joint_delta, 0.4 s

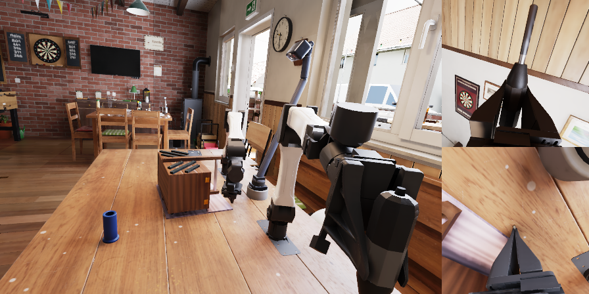R joints 75 33 87 60 90 14, 142 53 12, 0 0 -100, -88 48 0, 1. L joints -70 1 97 2 86 0, 243 774 309, 40 90 -17, -91 40 -1, 34. Camera 474 923 483, -28 -93 -24, -96 27 7

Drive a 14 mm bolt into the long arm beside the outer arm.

R492464446565474546499 L556424534534480492489
